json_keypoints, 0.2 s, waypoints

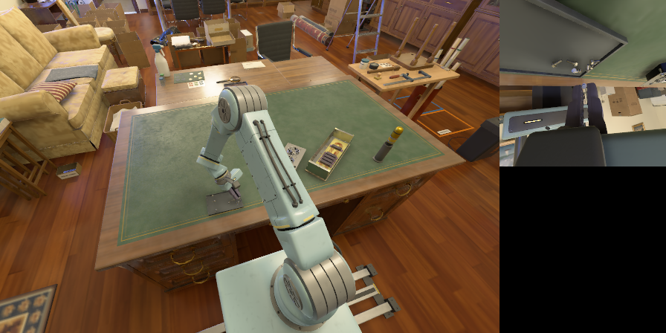R 459 80 805, -46 -36 -81, 62 -79 0, 6. Base. Camera 14 162 1523, 62 -20 -76, -30 -95 0
{"arm": {"points": [513.8, 123.6, 902.2, 450.7, 90.3, 804.8, 466.7, 70.0, 804.8]}, "base": [0.0, 0.0, 0.000]}

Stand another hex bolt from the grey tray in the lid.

{"arm": {"points": [489.4, 58.9, 915.2, 441.8, 40.5, 806.1, 452.4, 23.6, 806.1]}, "base": [0.0, -0.1, 0.000]}
